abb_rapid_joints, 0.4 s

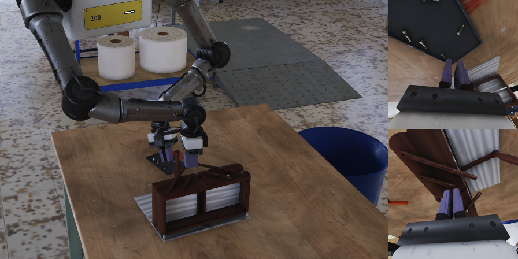R joints 52 7 -85 76 53 -82 5, 471 43 215, 0 0 -100, -91 42 0, 6. L joints 4 37 -83 104 -14 -68 38, 172 152 50, 36 3 -93, 73 61 30, 10. Torso joints 583. Base. Camera 1778 -906 1174, -71 52 -46, 58 81 2
T_ROB_R: MoveAbsJ [52.3,7.0,-84.7,76.2,53.2,-81.6,5.3], vmax, fine, tool0;
T_ROB_R: g_MoveTo 6.0;
T_ROB_L: MoveAbsJ [3.6,36.8,-83.3,103.9,-14.5,-67.6,38.1], vmax, fine, tool0;
T_ROB_L: g_MoveTo 10.1;
Set_torso [582.9];
Set_base [0.0,0.0,0.0];

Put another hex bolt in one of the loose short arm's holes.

T_ROB_R: MoveAbsJ [52.3,7.0,-84.7,76.3,53.2,-81.6,5.2], vmax, fine, tool0;
T_ROB_R: g_MoveTo 0.2;
T_ROB_L: MoveAbsJ [-4.2,38.0,-72.6,104.8,-7.9,-66.1,57.4], vmax, fine, tool0;
Set_base [0.1,0.2,0.0];
